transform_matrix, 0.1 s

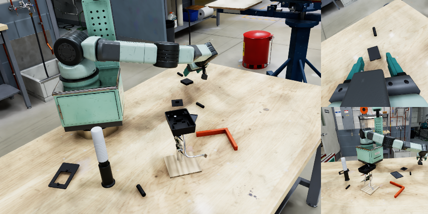R -331 483 83, -67 -26 -69, -36 93 0, 66. Camera 1174 269 727, -87 2 -49, 7 99 -9
matrix: -0.646 -0.363 -0.672 -0.331 -0.249 0.932 -0.265 0.483 0.722 -0.003 -0.692 0.083; gripper: 0.066

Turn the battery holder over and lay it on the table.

matrix: -0.597 -0.459 -0.658 -0.354 -0.309 0.889 -0.339 0.471 0.740 0.002 -0.672 0.063
